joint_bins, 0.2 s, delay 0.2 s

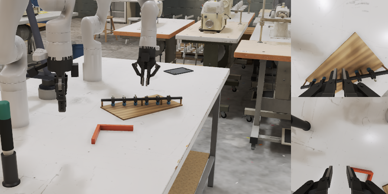R joints 3 14 37 121 -12 48 68, 349 -481 931, 0 -1 -100, -45 89 -1, 34. L joints 29 29 9 117 -35 32 -90, 421 109 853, 2 -26 -97, 99 15 -2, 11. Camera 946 -1486 1326, -30 90 -31, 95 32 1

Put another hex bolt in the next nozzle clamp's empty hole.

128 128 128 128 128 128 128 102 131 131 146 124 145 137 116 34
